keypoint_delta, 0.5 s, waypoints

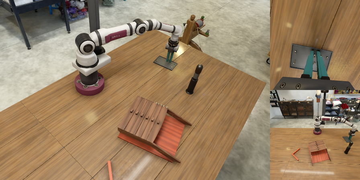R 312 813 1095, 3 100 6, 90 0 -44, 10. Camera 829, 6 72 69, 100 -8 0

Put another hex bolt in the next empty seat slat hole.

R500498499508500496490500505
